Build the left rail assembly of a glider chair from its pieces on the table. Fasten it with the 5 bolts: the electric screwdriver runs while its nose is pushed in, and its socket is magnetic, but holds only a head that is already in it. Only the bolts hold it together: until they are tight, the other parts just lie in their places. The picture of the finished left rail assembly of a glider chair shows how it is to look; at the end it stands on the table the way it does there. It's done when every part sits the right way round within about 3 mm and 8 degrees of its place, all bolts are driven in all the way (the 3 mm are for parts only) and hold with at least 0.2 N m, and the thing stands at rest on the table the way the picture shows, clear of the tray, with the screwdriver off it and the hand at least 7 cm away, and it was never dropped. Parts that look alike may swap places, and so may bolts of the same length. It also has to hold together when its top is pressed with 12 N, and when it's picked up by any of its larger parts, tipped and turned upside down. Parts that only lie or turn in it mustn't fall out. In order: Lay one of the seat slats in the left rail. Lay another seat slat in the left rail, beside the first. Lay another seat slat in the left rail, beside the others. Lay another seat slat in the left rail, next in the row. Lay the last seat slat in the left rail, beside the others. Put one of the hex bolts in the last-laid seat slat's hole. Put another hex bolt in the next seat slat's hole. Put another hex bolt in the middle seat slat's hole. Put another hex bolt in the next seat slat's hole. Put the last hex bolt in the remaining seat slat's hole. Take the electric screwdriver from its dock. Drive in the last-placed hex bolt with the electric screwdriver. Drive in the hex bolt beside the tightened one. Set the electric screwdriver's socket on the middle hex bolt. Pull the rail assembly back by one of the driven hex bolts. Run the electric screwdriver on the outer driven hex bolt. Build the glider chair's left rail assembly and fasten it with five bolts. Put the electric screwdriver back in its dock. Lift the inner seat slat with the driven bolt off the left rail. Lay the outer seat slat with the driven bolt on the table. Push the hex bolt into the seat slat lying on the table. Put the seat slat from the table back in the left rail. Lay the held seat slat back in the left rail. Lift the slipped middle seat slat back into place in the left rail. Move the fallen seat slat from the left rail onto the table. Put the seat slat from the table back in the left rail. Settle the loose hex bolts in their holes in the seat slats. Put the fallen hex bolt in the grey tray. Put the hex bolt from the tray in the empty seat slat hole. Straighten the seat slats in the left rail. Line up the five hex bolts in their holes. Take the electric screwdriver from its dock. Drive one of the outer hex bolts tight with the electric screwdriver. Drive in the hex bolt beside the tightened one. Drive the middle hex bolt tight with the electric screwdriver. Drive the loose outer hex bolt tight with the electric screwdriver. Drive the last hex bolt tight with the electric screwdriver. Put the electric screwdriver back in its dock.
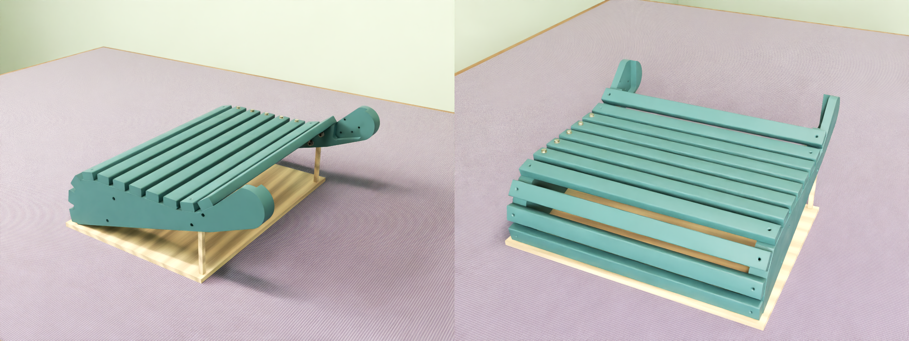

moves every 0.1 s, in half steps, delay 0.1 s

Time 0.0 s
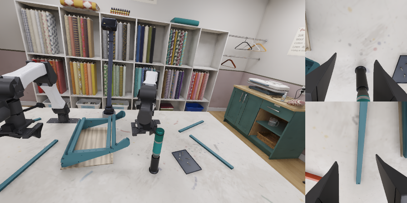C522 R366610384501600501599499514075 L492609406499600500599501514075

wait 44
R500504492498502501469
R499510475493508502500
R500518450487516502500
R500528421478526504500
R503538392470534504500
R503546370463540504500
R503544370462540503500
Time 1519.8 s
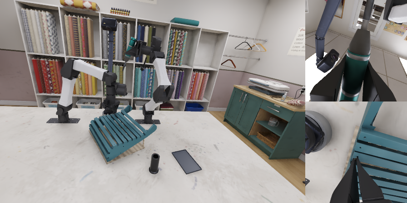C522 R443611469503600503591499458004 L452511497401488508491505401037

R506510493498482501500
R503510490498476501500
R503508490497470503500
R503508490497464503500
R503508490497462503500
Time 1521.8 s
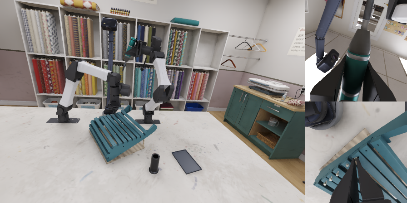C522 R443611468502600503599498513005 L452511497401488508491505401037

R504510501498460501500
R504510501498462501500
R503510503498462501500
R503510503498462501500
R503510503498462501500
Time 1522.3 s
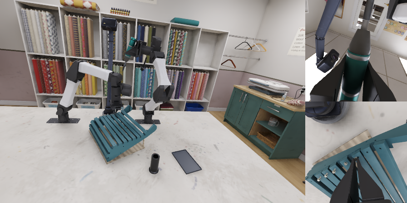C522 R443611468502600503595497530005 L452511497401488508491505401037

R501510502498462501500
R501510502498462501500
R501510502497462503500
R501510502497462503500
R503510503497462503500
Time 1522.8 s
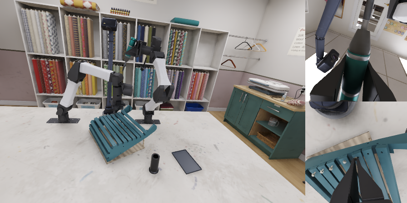C522 R443611468503600503589496546004 L452511497401488508491505401037

R501510502497462503500
R501512502497462503500
R501512502499460502500
R501512504499460502500
R501510504499460502500
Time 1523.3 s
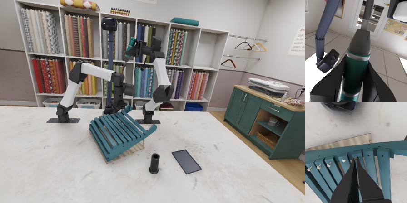C522 R443611468503600502581497559004 L452511497401488508491505401037

R501510504499464504500
R501510502499470504500
R501510502499476504500
hold
hold
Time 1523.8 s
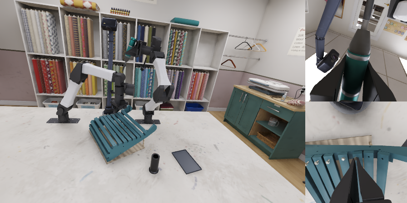C522 R443611468503600502573497569005 L452511497401488508491505401037

hold
hold
hold
hold
hold
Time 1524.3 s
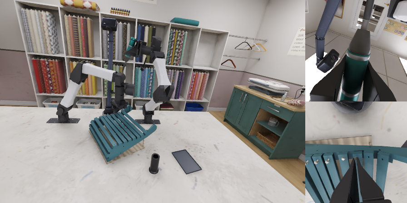C522 R443611468503600502572497570005 L452511497401488508491505401037

hold
hold
hold
hold
R505512506501490502500
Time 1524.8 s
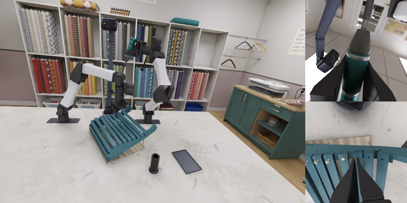C522 R443611468503600502571497570005 L452511497401488508491505401037

R510512509504488499500
R509512511504484499500
R507510510504480501500
R503510509504478501500
R502510509503476503500
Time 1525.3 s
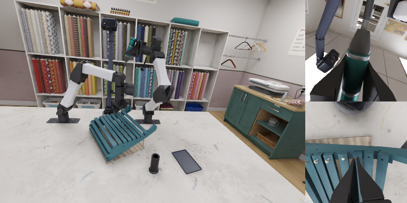C522 R443611469503600503569496572005 L452511497401488508491505401037

R502510509503474503500
R502510509503474503500
R502510509503474503500
R502510509503474503500
R502510509503474503500
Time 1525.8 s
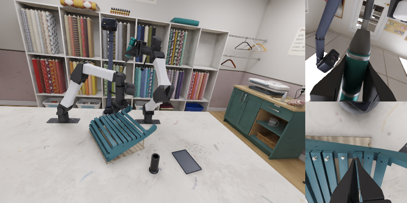C522 R443611469503600503562496578005 L452511497401488508491505401037

R502510509503474503500
R502510509503474503500
R502510509503474503500
R502510509503474503500
R502510509501474504500
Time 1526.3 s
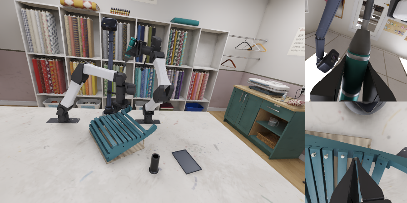C522 R443611469503600503554496584005 L452511497401488508491505401037

R500510508501474504500
R502510507501476504500
R502510507501476502500
R502510507501476502500
R502510507501476502500
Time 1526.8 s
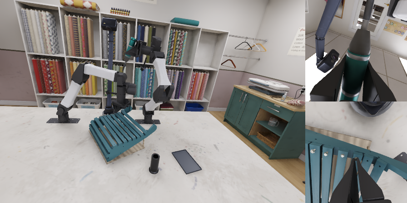C522 R443611469503600503545496589005 L452511497401488508491505401037

R502510507501476502500
R502510507501476502500
R502510507501476504500
R502510507501476504500
R502510507501476504500
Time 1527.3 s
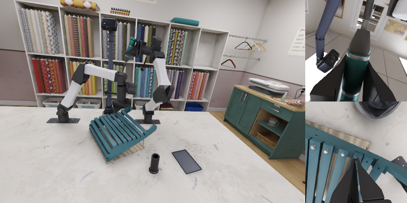C522 R443611469503600503535496594005 L452511497401488508491505401037

R502510507501476504500
R500510506501476502500
R500510506501478502500
R500510506501478502500
R500510506501478502500
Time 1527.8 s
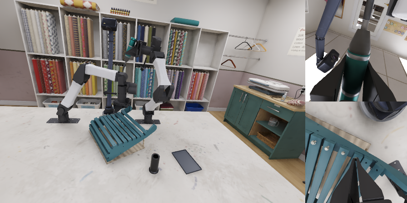C522 R443611469503600503524496597004 L452511497401488508491505401037

R500510506501478504500
R500510506501478504500
R503510505501478504500
R503510505501478504500
R503510505501478504500
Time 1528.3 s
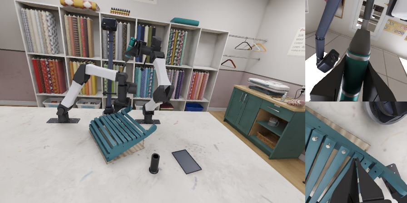C522 R443611469503600503514496599005 L452511497401488508491505401037

R503510505501478502500
R503510505501478502500
R503510505501476502500
R503510505501476502500
R503510505501474502500
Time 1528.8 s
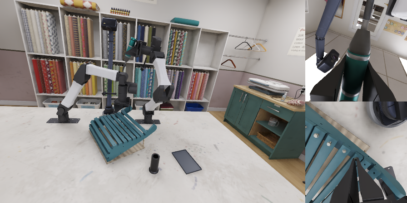C522 R443611469503600503506497600005 L452511497401488508491505401037

R503510505501474502500
R503510505499474502500
R501508504499474502500
R501508504499472502500
R499506504499472502500
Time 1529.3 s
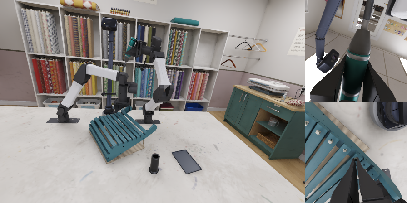C522 R443611469503600503497497600005 L452511497401488508491505401037

R496504505500472500500
R496502505500472500500
R494500505500472500500
R494496505501472498500
R496494505499472496500
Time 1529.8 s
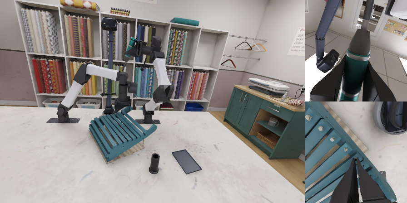C522 R443611469502600503487497599005 L452511497401488508491505401037

R498494506499472496500
R499494504499472496500
R501494504500472494500
R501496504500472494500
R501496504500472494500
